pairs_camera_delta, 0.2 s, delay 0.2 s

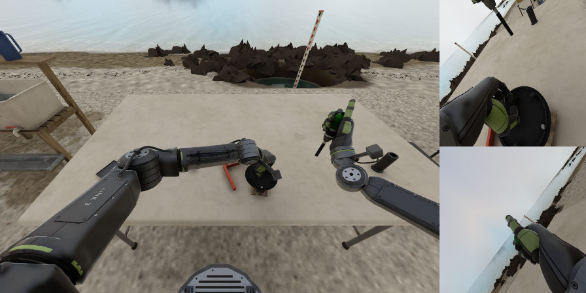R 343 -113 522, -54 -72 43, 84 -51 20, 0, tips 68 94 80, 22 47 83, 6 36 71, -12 35 71, -28 43 74. L 183 106 647, 5 68 73, -77 49 -40, 0, tips 18 -35 106, 19 -56 109, 7 -45 64, -10 -42 57, -22 -41 52. Base. Head 0 45. Camera 593, 0 -71 -71

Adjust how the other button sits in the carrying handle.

R: position x=+0 y=+0 z=+0 rotation rx=-0.2 ry=+0.1 rz=-0.1 thumb thumb_x=-4 thumb_y=+2 thumb_z=+0 index index_x=+0 index_y=-1 index_z=-2 middle middle_x=+0 middle_y=+2 middle_z=-2 ring ring_x=+0 ring_y=+1 ring_z=-3 little little_x=+0 little_y=+0 little_z=-2 | L: position x=+0 y=+2 z=+2 grip=-1 thumb thumb_x=+0 thumb_y=-5 thumb_z=-3 index index_x=+0 index_y=+4 index_z=-3 middle middle_x=+0 middle_y=+0 middle_z=+0 ring ring_x=+0 ring_y=+0 ring_z=+0 little little_x=+0 little_y=+0 little_z=+0 | base forward=+0 left=+0 turn_left=+0.0
